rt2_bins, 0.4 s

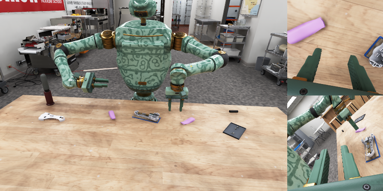R 431 -181 943, 0 100 0, 87 0 -50, 22. L 487 208 834, -2 2 -100, 1 -100 -2, 48. Base. Camera 1311 100 1326, -89 -7 -45, -8 100 1

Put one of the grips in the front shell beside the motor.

0 128 128 128 128 128 128 204 128 179 127 125 133 7 144 128 128 128
